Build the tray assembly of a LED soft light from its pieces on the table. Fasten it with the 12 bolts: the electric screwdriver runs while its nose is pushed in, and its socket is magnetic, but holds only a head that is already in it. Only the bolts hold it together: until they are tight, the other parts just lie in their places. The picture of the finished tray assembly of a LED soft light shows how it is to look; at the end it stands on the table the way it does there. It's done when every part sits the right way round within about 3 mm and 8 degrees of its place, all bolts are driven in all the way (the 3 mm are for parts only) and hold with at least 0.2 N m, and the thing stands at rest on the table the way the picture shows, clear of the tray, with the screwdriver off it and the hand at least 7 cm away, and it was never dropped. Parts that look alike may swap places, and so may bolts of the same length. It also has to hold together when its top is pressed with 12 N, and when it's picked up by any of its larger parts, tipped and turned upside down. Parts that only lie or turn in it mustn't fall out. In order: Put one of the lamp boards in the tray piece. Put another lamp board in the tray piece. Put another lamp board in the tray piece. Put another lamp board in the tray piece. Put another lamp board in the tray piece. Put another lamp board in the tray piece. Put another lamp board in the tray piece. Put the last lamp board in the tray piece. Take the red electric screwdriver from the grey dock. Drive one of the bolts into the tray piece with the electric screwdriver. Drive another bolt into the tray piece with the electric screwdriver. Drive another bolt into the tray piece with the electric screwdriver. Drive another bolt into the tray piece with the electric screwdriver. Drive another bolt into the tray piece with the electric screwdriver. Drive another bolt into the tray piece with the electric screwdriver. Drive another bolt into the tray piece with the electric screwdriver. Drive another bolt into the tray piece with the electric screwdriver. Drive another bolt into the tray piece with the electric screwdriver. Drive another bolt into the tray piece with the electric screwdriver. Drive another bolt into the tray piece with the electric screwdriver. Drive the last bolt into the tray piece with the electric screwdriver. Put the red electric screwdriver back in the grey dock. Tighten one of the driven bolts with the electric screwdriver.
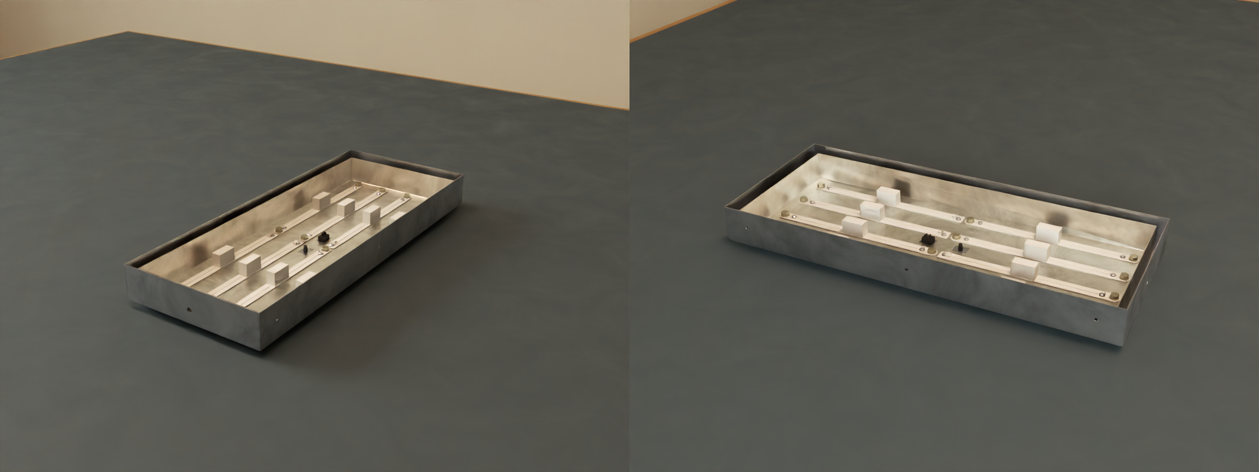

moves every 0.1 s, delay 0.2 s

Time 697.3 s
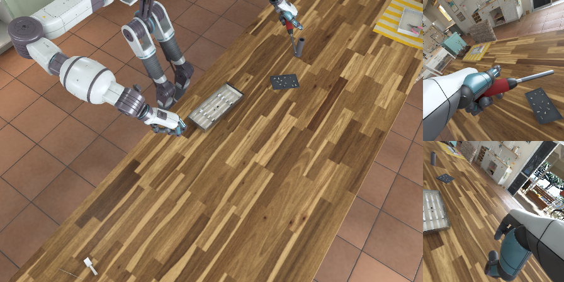C559 R456798440500600500600500492017t525532633i526585635m509555593e334720493 L588802600489599500406490468000t583382598i532460587m508460577e581726704

L499543502503489500500e502520482
L499544500502491500500
L500545499502493500500
L501546499502494500500e499523484
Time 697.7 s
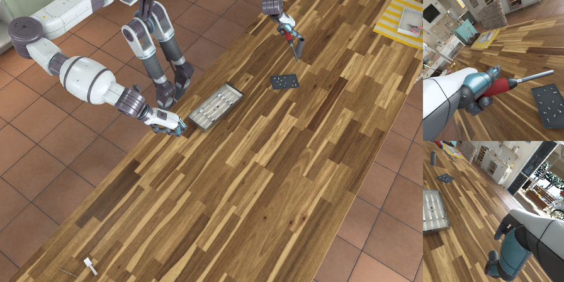C559 R456798440500600500600500492017t525532633i526585635m509555593e334720493 L588820602487599504413491451000t583382598i532460587m508460577e582734697

L500545499501495500500
L499542500500497500500e498520489
L499538501
L500531500
